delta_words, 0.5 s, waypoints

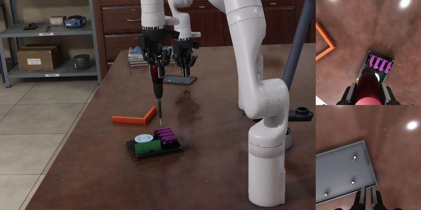R 76 704 2190, 3 99 -11, 75 -10 -66, 8. L -37 510 1622, 0 100 0, 63 0 -78, 37. Camera 1524, -2 36 93, 100 7 0

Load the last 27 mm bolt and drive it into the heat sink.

R right 5 down 1 away 45 tipaway 6 cw 24 open 1 L up 1 tipaway 0 close 37
